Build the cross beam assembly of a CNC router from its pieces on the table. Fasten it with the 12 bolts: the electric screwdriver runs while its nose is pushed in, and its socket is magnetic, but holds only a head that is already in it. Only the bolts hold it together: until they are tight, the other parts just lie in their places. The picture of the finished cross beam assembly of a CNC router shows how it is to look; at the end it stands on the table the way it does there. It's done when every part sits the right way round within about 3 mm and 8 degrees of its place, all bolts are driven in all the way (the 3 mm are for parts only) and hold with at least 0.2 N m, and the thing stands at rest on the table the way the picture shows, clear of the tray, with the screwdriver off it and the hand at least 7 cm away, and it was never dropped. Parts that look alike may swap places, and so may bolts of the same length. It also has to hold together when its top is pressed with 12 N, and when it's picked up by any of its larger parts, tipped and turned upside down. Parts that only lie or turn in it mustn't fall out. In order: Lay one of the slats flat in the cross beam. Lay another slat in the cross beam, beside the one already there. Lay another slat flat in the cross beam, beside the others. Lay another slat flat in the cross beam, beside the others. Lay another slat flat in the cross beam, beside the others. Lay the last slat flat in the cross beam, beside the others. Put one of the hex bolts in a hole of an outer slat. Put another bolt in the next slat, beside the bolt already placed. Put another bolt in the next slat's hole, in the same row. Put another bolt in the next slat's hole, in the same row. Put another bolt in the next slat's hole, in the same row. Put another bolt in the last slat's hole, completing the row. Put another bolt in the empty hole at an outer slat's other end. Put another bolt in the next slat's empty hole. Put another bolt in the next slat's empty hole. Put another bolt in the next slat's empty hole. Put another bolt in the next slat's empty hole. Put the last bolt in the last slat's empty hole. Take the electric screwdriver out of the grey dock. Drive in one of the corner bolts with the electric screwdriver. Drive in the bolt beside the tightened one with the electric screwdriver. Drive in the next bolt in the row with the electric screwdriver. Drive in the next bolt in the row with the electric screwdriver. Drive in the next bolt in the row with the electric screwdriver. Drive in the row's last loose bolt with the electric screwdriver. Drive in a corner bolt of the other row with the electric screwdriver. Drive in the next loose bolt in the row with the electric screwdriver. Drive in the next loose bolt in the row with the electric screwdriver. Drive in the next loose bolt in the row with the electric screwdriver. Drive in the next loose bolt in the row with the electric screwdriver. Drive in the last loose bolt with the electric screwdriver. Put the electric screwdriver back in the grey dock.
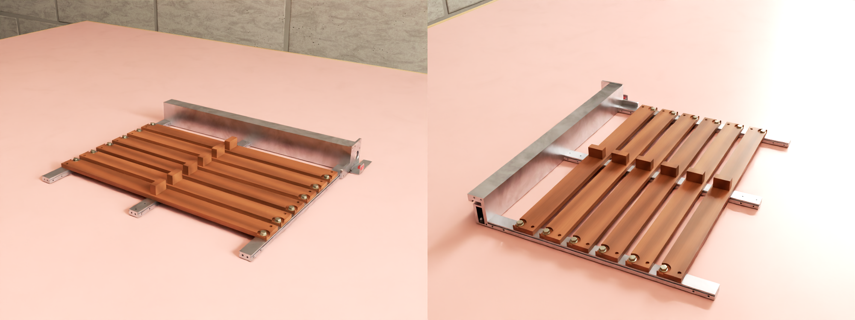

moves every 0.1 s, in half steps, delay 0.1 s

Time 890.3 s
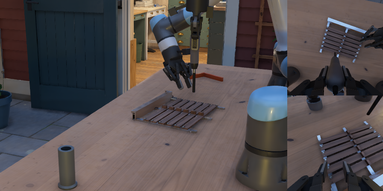C517 R546607641534583455421498439048 L543561586500600501517499599034

R536464585526500519500 L432492413497476504500
R536468587527500520500 L428492412497476504500
R537470589530498521500 L428490412498476501500
R537470589530498521500 L429490410498474501500
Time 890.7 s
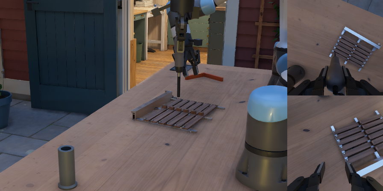C517 R553601657522592469421498439050 L529559570500600500501500600034

R536470585529500519500 L432490413498474501500
R535470583527500520500 L433490414496474502500
R535470579526500517500 L433492414496474502500
R531474570521500512500 L431492415498474501500
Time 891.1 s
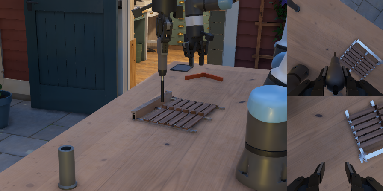C517 R561594675507599488421498438050 L515558551500600500482500598034

R523480558516500510500 L431494415498476501500
R517484545511500506500 L431490415498476501500
R514490533508500503500 L430488413498476501500
R508494523505500502500 L428490412498476501500
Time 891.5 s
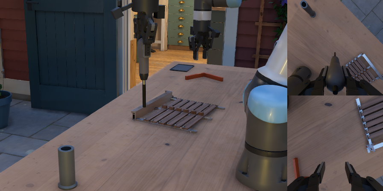C517 R565590687500600497421499438050 L501556533500600500464500593034

R505496515 L429492414498476501500
L430492416498478501500
L430492416498478501500
L429496414498478501500
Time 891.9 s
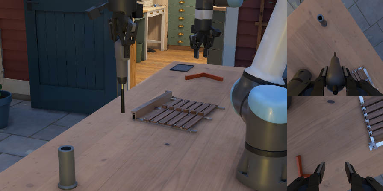C517 R566590689499600499421499438050 L484554512500600500447500585034

L430498412498480501500
L431496411498482501500
L434494412498484501500
L438496414498486501500
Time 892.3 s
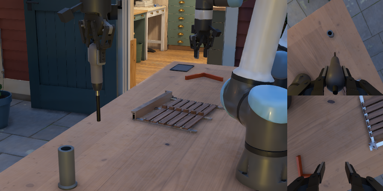C517 R566590689500600499421499438050 L469553493500600499436500577034

L443500421498486501500
L449506433498488501500
L458510449498492501500
L470516463
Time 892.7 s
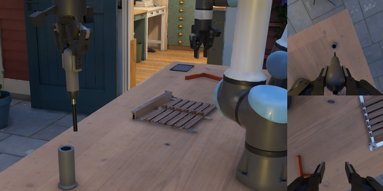C517 R566590689500600499421499438050 L459554480500600499430501571034

L481518474
L490516487
L496510495
L498504501500498500500
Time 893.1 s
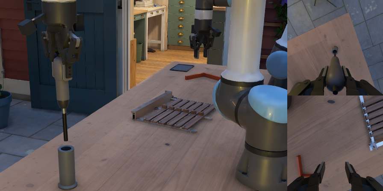C517 R566590689500600499421499438050 L455558475500600499429501571034

hold
hold
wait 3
L502506499
L501514497
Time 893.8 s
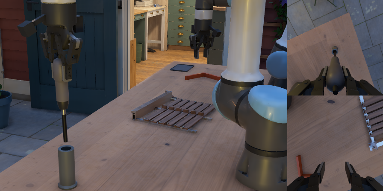C517 R566590689500600499421499438050 L455558475500600499429501570034

L499524498
L499530498
L499538498
L499542498
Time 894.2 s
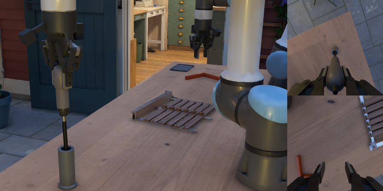C517 R566590689500600499421499438050 L455564475500600499429501570034

L500546500
L500546500
L501542502
L501538502
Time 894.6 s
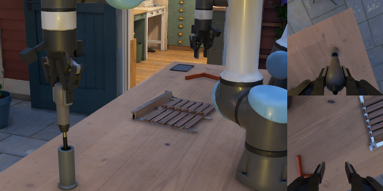C517 R566590689500600499421499438050 L455575475500600499429501570034

L501534502
L500528500
L500520500
L500514500
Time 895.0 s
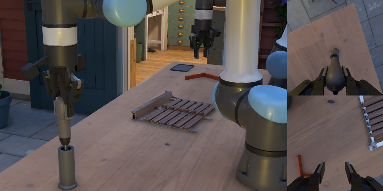C517 R566590689500600499421499438050 L455582475500600499429501570034

L503510501
L503508501
hold
hold
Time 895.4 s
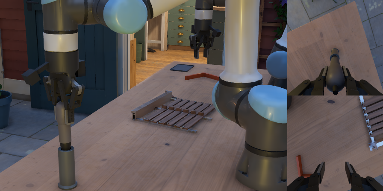C517 R566590689500600499421499438050 L456585475500600499429501570034

hold
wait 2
L500500500
L500502500
L499506498
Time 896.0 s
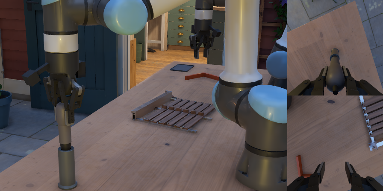C517 R566590689500600499421499438050 L456585475500600499429501570034

L499506498
L500506500500500500528
L498502501
hold
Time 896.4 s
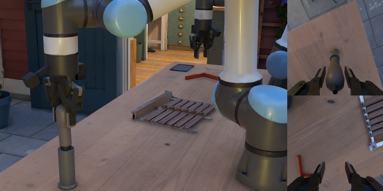C517 R566590689500600499421499438050 L455586475500600499429501570061

hold
L500496500
L503488501
L503476501
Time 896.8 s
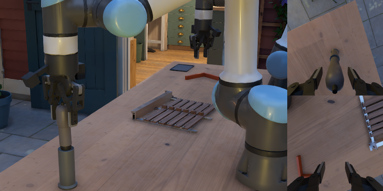C517 R566590689500600499421499438050 L455586475500600499429501570062

L500462500
L497450499
L499444498
L499442498
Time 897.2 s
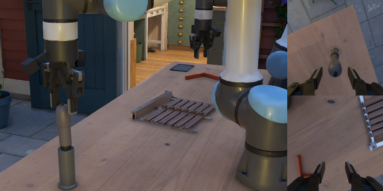C517 R566590689500600499421499438050 L455577475499600498429501570062

L500448500
L500456500
L502468499
L502480499
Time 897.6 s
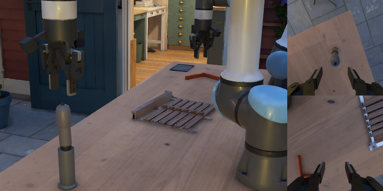C517 R566590689500600499421499438050 L455566475499600498429501570062

hold
hold
hold
hold
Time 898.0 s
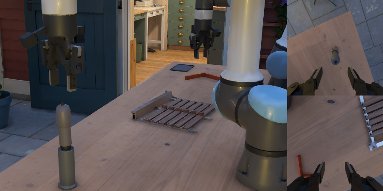C517 R566590689500600499421499438050 L456564475500600499429501570062

hold
hold
hold
hold
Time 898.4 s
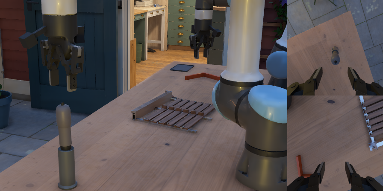C517 R566590689500600499421499438050 L456564475500600499429501570062

hold
hold
hold
hold
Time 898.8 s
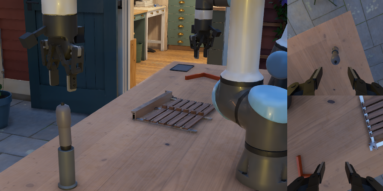C517 R566590689500600499421499438050 L456564475500600499429501570062

done
